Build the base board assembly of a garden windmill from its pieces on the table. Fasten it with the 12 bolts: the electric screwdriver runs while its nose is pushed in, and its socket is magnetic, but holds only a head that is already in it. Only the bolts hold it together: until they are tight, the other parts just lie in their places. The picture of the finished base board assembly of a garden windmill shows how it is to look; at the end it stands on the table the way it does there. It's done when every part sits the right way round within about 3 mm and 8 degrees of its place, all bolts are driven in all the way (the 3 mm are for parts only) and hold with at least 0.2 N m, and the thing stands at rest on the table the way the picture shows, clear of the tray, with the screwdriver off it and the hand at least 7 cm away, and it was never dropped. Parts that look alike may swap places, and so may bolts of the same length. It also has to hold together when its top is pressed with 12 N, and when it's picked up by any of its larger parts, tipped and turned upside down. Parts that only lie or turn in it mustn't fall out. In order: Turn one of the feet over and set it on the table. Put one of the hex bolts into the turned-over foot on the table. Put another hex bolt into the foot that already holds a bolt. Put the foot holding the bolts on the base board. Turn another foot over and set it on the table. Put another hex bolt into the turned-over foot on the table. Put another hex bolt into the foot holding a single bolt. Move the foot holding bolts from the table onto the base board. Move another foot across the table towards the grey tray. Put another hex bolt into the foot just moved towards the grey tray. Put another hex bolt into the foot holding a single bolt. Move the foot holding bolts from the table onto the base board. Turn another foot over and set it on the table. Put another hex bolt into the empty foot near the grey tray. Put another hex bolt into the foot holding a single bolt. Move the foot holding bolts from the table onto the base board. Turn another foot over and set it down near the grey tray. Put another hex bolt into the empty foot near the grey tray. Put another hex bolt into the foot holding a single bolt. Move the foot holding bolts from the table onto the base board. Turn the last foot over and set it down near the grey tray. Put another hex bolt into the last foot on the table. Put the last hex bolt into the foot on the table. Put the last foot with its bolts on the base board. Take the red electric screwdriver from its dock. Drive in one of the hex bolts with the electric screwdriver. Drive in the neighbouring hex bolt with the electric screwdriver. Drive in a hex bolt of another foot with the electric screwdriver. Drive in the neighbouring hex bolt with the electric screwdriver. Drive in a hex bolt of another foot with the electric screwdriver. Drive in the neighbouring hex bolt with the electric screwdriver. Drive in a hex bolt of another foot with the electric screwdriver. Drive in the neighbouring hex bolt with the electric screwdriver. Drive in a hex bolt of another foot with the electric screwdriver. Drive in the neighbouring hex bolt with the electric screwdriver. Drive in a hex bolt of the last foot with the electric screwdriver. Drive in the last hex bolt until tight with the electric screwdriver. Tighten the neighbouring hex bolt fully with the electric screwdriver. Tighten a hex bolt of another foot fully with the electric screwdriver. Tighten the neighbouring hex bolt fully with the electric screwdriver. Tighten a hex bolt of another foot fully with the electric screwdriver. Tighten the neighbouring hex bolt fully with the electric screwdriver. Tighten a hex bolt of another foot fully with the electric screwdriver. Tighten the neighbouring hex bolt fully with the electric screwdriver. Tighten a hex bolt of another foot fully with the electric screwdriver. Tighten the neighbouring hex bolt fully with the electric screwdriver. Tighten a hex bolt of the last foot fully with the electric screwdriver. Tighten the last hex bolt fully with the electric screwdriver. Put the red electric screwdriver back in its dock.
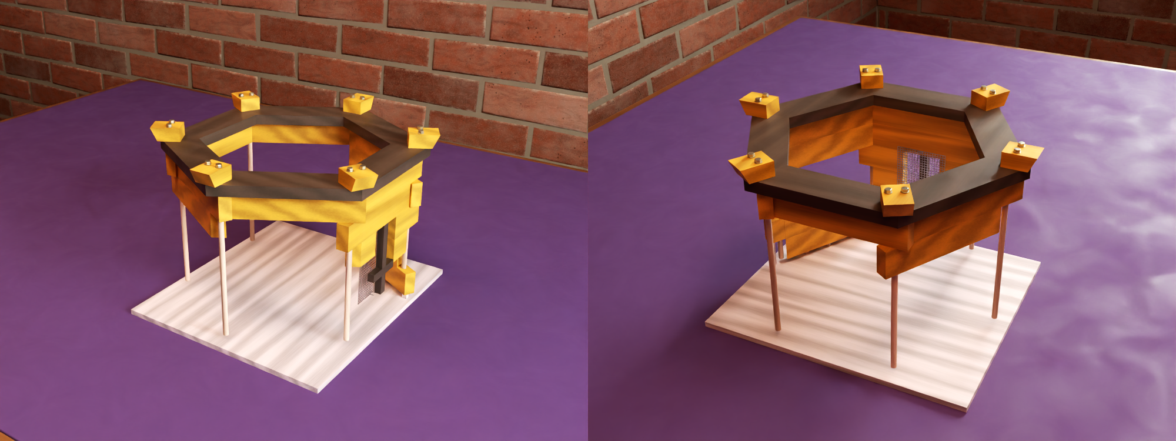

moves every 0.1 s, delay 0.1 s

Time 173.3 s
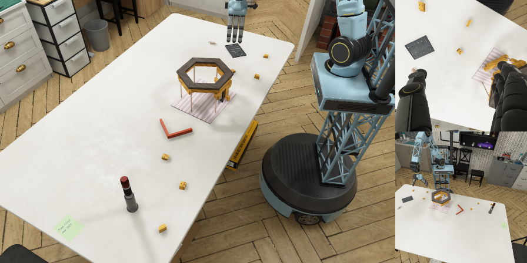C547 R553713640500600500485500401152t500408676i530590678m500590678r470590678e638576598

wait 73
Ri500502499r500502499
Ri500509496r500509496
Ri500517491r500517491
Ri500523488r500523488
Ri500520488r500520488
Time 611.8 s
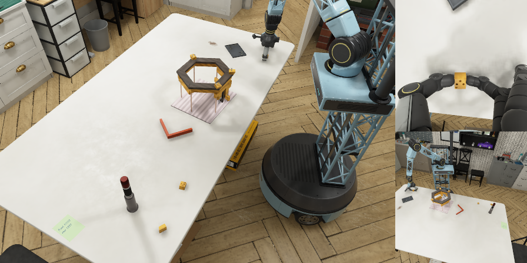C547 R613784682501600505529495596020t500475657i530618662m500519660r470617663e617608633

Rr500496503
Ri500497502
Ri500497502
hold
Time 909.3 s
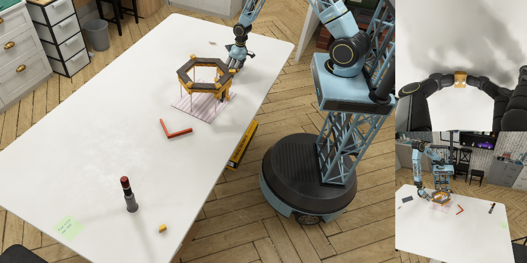C547 R562784644497600496439495421021t500475658i530624657m500519661r470624657e605609623

Rt500502499i500493506m500494497r500493506
Ri500493506m500495497r500493506
Rt500503499i500492506m500495498r500492506
Rt500504499i500492506m500495498r500492506
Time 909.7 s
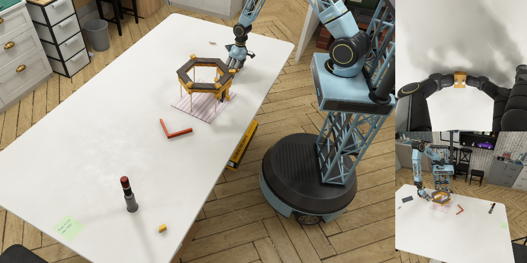C547 R562784644497600496439495421020t500475657i530619662m500518659r470619662e605609623

Ri500492506r500492506
Ri500492505r500492505
Ri500492505r500492505
Ri500492505r500492505
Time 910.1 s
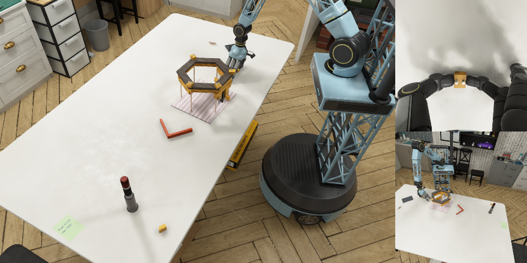C547 R562784644496600496439495421020t500475657i530611667m500518659r470611668e605609623

Ri500492505r500492505
Ri500492505r500492505
R501497501i500492505
R502490502i500492505
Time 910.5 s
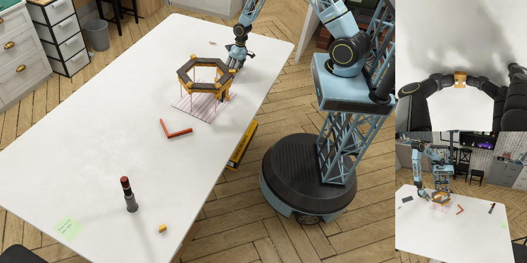C547 R562784643496600495439494421020t500475657i530608670m500518660r470608670e606609624

R502479501
R501468499501499499500r500497501
R501460498501497499500r500498501e516472480
R500456499500496500500i500499500r500497501
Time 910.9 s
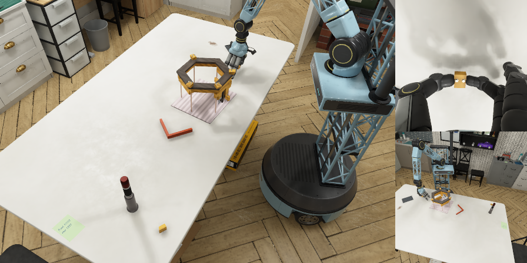C547 R562776644496600496439495421020t500475657i530600674m500518660r470601674e610603620

R500456500500497500500r500497501
R500456501500497499500i500499500m500494498
R498456500499496499500t500503499i500497501r500496501
R498456500499495500500r500497501
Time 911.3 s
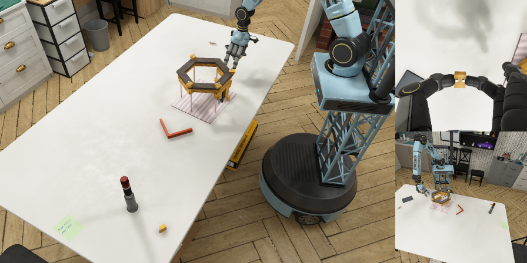C547 R562755643497600496444495417017t500476657i530599675m500516659r470597675e621589611

R498457500500495500500t500504499i500497501m500495498e520481481
R495456498500495500500i500498501
R490458494499495499500m500494498
R487461490499495499500
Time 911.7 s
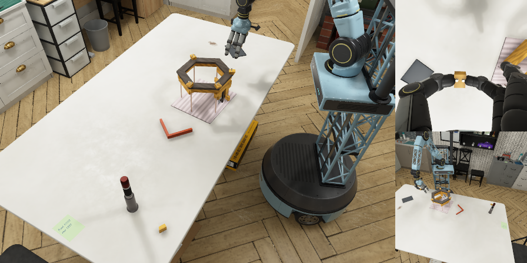C547 R561738643497600496449495414017t500477657i530596676m500516659r470594676e628582604

R480467484500495500500i500499500
R475472480500494500500
R471480477499494499500
R467487475499494500500
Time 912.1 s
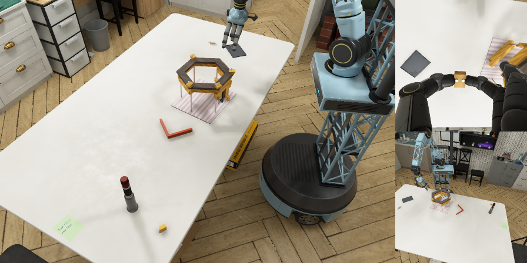C547 R553724637497600496456495410016t500477658i530594676m500516660r470594676e631578597

R465494473500494500500
R465499473500494500500
R464502473500494500500
R464502473500494500500
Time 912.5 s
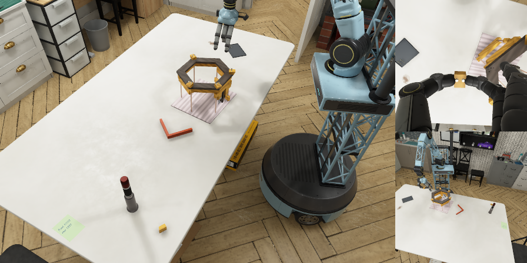C547 R539720626498600495464495407016t500477658i530594676m500516660r470594676e625580595

R464502472500494501500
R464502473500494501500
R465502473500495501500
R465502473500495501500
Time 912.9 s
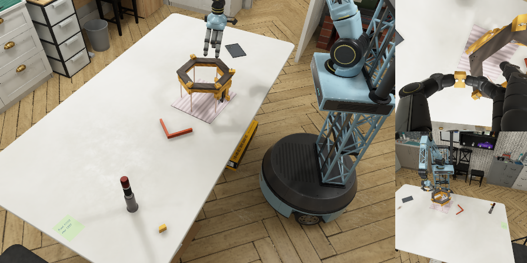C547 R524721615499600495473495404016t500477658i530594676m500516660r470594676e615584594

R465502473500494500500
R465502473500494500500
R465502473500495501500
R466501473500496501500
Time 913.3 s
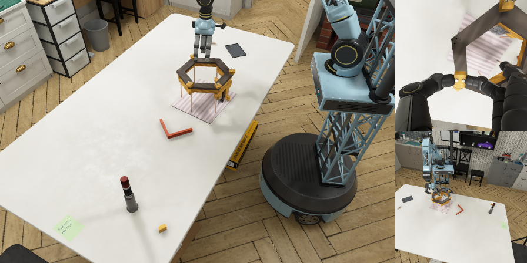C547 R509722604499600495481495402016t500477658i530594676m500516660r470594676e605590592

R465501474500496501500
R464503475499495500500
R464504475500496500500
R463505474500496501500
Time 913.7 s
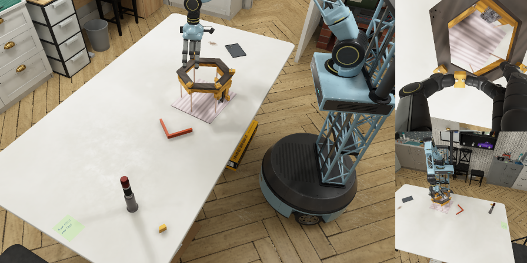C547 R494723593499600495487495401016t500477658i530594676m500516660r470594676e595597590

R465506473500497501500
R469509476500497501500
R478511482
R489512489
